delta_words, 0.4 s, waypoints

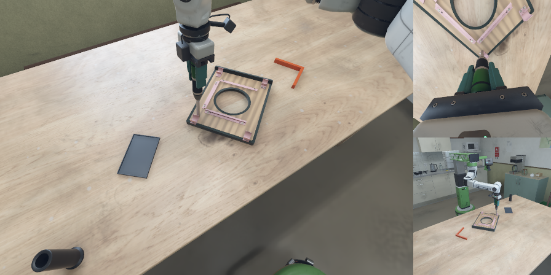R -27 368 416, 0 100 -6, 54 -5 -84, 31. Base. Head -31 59. Camera 554, 0 86 51, 100 0 0

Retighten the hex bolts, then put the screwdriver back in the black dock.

R down 7 tipaway 0 close 31 B500500500
